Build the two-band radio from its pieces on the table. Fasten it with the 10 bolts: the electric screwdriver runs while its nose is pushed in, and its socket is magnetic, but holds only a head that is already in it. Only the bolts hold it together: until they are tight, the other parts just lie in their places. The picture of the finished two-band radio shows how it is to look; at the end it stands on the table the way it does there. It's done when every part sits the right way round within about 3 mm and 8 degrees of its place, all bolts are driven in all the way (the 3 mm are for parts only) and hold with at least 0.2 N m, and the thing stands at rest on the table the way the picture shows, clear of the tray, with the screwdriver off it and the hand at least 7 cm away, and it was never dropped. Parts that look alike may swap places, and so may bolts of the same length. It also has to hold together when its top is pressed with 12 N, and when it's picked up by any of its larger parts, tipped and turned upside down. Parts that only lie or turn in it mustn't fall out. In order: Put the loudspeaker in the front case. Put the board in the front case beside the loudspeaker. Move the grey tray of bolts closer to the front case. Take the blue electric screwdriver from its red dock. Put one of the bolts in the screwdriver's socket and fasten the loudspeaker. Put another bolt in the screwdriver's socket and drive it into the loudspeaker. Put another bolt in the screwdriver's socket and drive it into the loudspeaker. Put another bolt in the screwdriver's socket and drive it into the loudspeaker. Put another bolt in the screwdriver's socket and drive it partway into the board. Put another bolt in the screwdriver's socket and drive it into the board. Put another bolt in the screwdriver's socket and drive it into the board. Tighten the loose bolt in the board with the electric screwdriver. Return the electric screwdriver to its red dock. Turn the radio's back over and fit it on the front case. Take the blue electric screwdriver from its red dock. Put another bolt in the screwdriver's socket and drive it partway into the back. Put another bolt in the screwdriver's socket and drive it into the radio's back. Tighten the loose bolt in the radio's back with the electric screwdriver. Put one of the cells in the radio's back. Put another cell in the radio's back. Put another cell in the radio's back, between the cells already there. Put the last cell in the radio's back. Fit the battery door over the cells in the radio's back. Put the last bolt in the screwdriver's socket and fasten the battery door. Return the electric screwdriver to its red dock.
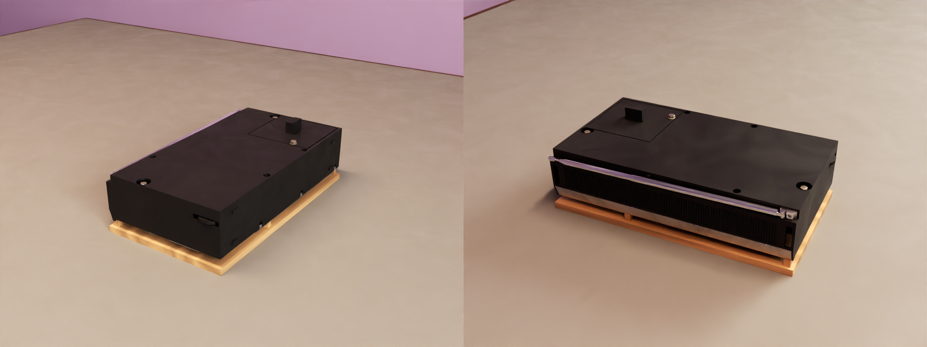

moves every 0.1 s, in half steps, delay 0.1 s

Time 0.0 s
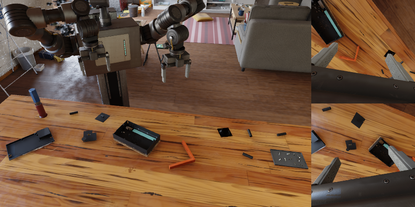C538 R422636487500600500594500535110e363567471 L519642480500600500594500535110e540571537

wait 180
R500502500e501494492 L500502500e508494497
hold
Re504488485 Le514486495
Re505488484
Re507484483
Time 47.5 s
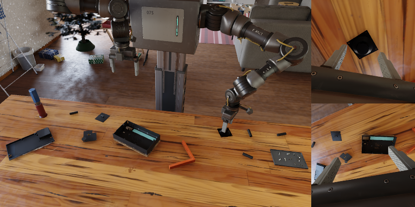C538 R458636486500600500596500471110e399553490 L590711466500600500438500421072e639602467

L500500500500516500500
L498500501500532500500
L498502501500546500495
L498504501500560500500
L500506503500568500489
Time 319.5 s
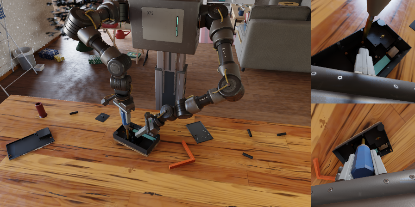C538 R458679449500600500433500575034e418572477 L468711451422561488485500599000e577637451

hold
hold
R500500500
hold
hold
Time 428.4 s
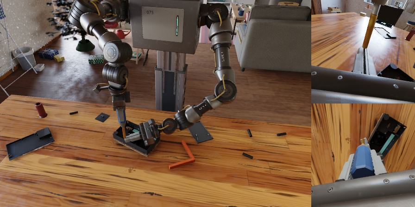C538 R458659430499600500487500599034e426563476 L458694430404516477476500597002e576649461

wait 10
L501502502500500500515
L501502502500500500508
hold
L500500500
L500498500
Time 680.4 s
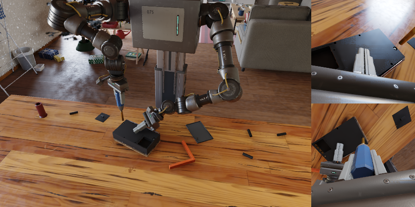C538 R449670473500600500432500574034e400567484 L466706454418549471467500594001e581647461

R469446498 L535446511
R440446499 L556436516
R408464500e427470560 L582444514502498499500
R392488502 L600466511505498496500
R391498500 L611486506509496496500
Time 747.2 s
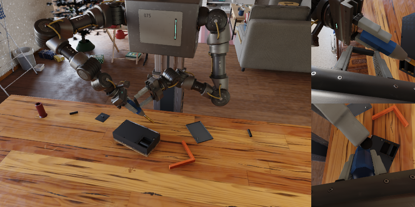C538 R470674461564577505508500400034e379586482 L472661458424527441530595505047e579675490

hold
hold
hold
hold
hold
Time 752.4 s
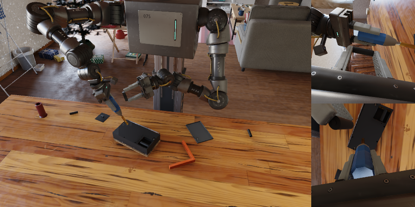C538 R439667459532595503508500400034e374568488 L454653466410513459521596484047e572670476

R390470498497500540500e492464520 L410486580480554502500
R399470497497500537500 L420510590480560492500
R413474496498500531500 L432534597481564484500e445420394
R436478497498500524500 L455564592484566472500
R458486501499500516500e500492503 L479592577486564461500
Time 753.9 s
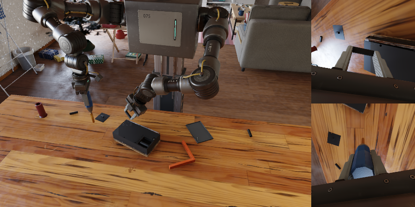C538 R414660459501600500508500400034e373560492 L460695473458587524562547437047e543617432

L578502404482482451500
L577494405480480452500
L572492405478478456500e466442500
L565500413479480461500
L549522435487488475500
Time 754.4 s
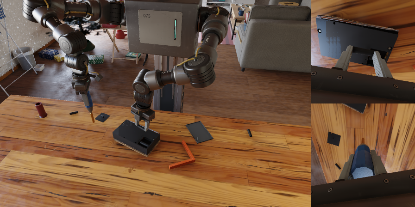C538 R414660459501600500508500400034e373560492 L478696450493600505583509444047e536602430

L531540460
L516542481498498497500
L507534493
L502518499498500501500
hold
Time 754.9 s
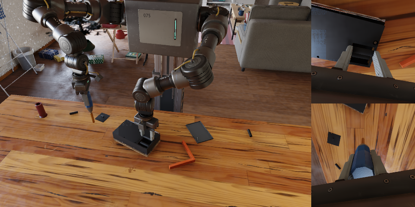C538 R414660459501600500508500400034e373560492 L484704442501600501585500448047e534604431

hold
hold
hold
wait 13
L501502502
L502504503
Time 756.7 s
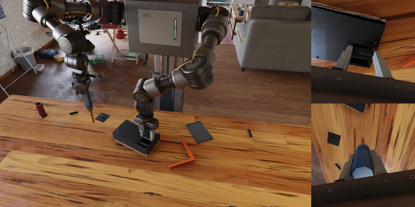C538 R414660459501600500508500400034e373560492 L484704442500600500585500447047e535604431

L502506503
L502506503
L501508502
L500510500
L502510499
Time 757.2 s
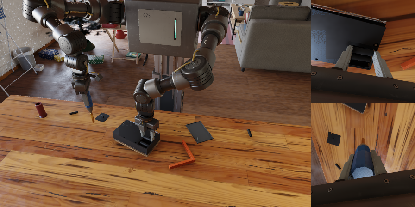C538 R414660459501600500508500400034e373560492 L484706443500600501585500447047e535606431

L502508499
L503506500
hold
hold
hold
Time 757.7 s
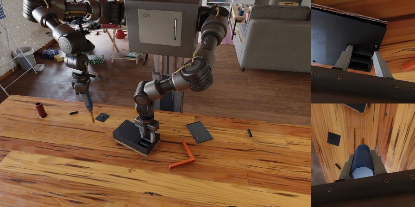C538 R414660459501600500508500400034e373560492 L484708443500600501585500447047e535607431

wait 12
L500500500500500500514
L500500500500500500511
hold
hold
hold
hold
hold
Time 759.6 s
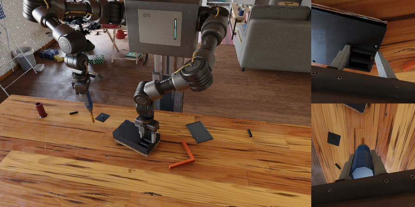C538 R414660459501600500508500400034e373560492 L484708443500600501585500447058e535607431

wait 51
L500494500
L500488500
L500478500
L501468502
L501466502
L501474502
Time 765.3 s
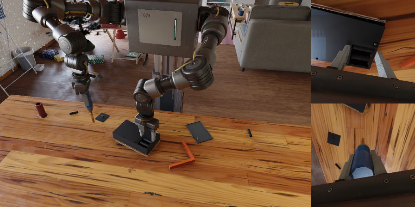C538 R414660459501600500508500400034e373560492 L484704443500600500585500447058e535605431

hold
L500494500
hold
hold
hold
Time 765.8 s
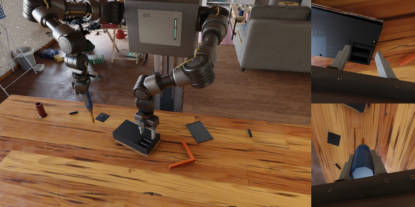C538 R414660459501600500508500400034e373560492 L484700443500600501585500447058e536602430

B498500501
R503496498501498502500 L504500499 B489500508
R513496491501496502500 L514500499500496500500 B475500518
R527494486498494501500 L528498502498494501500 B466499526
R532492489498494501500 L534494505498494501500 B467499525
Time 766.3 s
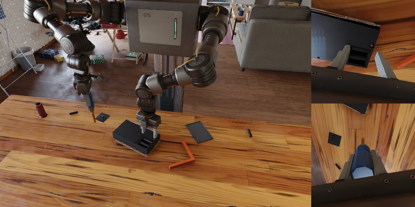C538 R417661459500600501511501401034e376559493 L488701446501600501587500450058e541602435

R519492496 L520496503 B478500516
R490500503500502500500 L488502497500502500500
R466506507500506497500 L465506493500506497500
R463508510502506496500 L464506494500506497500
R481500511502504499500 L481500501
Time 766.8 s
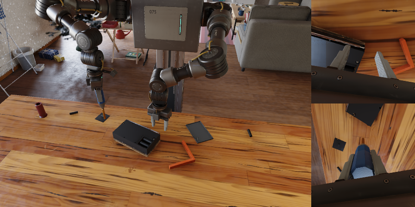C538 R426660465500600500517500401034e383560495 L498700455500600500589500455058e550603446

hold
hold
hold
R498500497
hold
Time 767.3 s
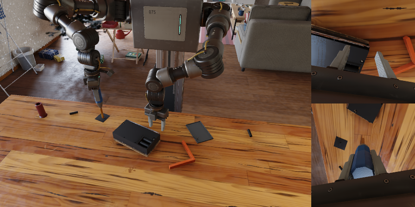C538 R424660466500600500515500401034e381560496 L496700455500600500589500454058e547603446

hold
hold
hold
hold
hold
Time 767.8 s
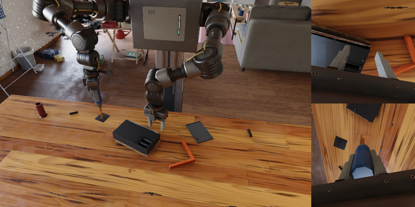C538 R424660466500600500515500401034e381560496 L495700455500600500589499454058e547603446

L504500499500502500500
L517500503500504500500
L541500505500510500500
L569502507500518500500
L592502507500526500500
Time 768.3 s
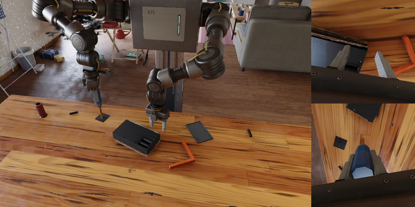C538 R423660466500600500515500401034e381560496 L500701455501600500586499450058e554603444

L607502511500530500500e593488485
L613500512500532500500
L611498513500532500500
L611498513500532500500
L614500514502530499500e606486507
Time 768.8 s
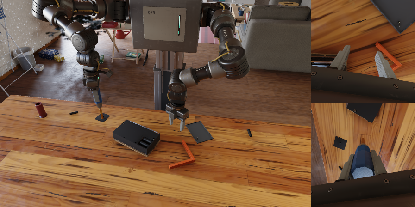C538 R424660466500600501515500401034e381560496 L524701457500600499572499431058e573600442

L617500511502530499500
L615500508500532500500
L616502510500532500504
L614500511500532500500e615486535
L613502512500532500500e619494547
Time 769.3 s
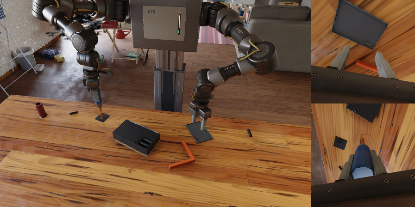C538 R424660466500600501515501401034e381559496 L552701460500600500551500414062e602598446

L613502512500532500500e626502564
L613500512500530500500
L618500513502532499500
L615502513500532500500
L611500510500532500500e601496595
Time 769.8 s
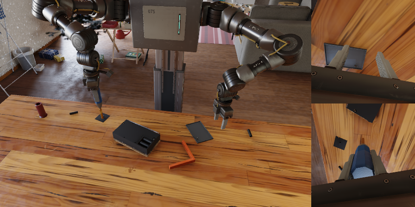C538 R424660466500600501515501401034e381559496 L583701463500600500523500403062e636595466

L611502510500530500500
L614502514500528500500
L609506514500522500500
L605512515500516500500
L589524510499510498500
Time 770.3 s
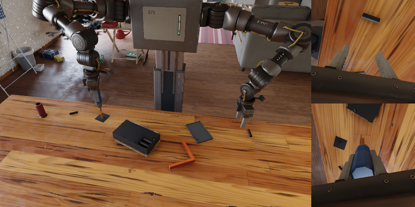C538 R424660466500600500515500401034e381560496 L608702466499600501501501400062e653594486

L561540505
L534548503
L516544501500500500500
L503530500
L500514500
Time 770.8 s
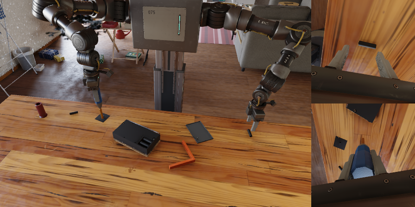C538 R424660466500600501515500401034e381560496 L622711467500600500497500400062e657596492

hold
hold
L498500501
hold
hold
hold
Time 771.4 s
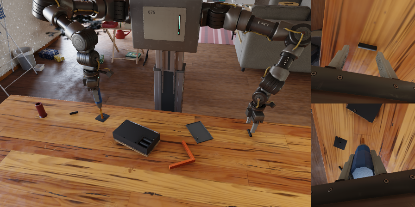C538 R424660466500600501515500401034e381560496 L622713467500600500497500400062e656597492

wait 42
L502500499
L501506494
L502516489
L501524487
L503528490500502500500
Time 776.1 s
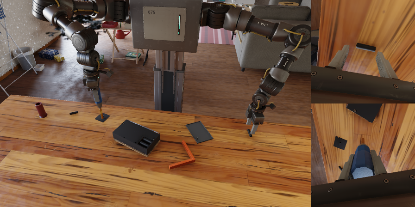C538 R424660466500600500515500401034e381560496 L623715466500600500497500400062e655597490

L502526496
L500520500
L501510502
hold
hold
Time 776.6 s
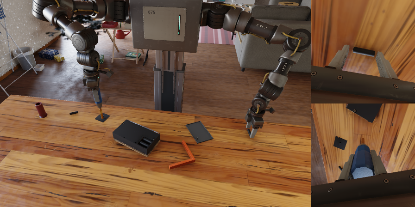C538 R424660466500600501515500401034e381560496 L623720465500600500496500400062e653601488

L500500500500500500460
L500500500500500500460
L498500501500500500460
L500500503500500500460
L501500502500500500490
L500498500500500500490
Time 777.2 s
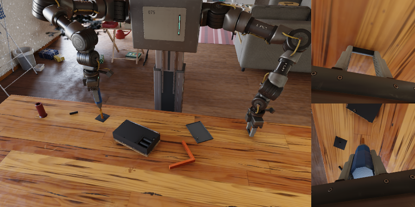C538 R424660466500600501515500401034e381560496 L623720465500600500496500400047e653601488

L500498500500500500490
L500500500
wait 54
L500496500
L500484500
L497468500
L486444498
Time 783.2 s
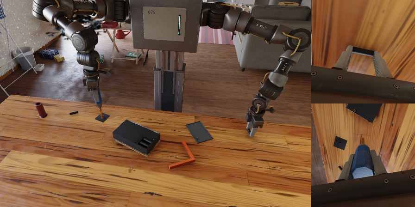C538 R424660466500600501515500401034e381560496 L623719465500600500496500400047e654600488

L466432495500502500500
L435442485500508500500
L409464480502518499500
L394478476502528499500
L389484477500538500500
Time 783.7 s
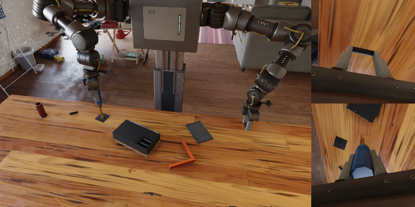C538 R424660466500600500515500401034e381560496 L611706463500600500490500400047e652596485

L388488478500550500500e427510412
L386490479500556500500
L387488481500558500500
L385488482500560500500
L387488483500560500500e397502426
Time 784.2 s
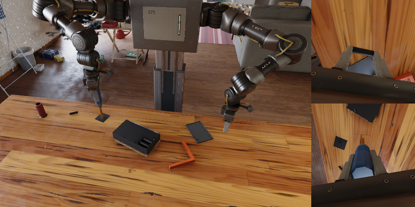C538 R424660466500600500515500401034e381560496 L580702457500600500446500416047e629600461

L387490483500560500500
L390488481500558500500
L390486481500560500500
L384486480500560500500e385490455
L381488480500560500500
